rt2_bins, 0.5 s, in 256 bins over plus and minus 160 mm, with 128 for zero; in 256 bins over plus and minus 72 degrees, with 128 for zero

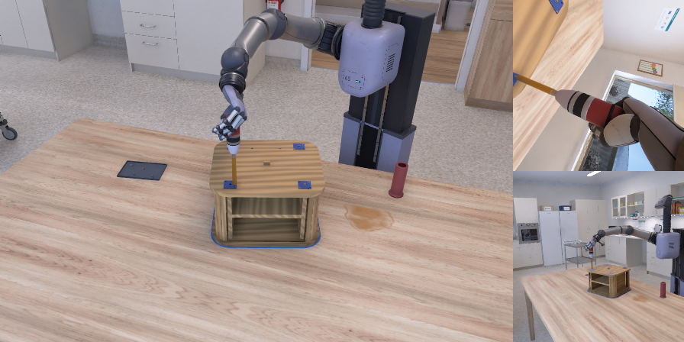R 739 32 360, 78 -6 -63, 8 100 0, 0, tips 15 43 100, 17 47 106, 4 36 100, -11 40 102. Base. Camera 1387 764 912, -60 -57 -56, -69 72 1

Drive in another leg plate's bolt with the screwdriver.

0 132 130 126 128 128 128 255 128 128 128 128 128 128 128 128 128 128 128 128 128 128 128
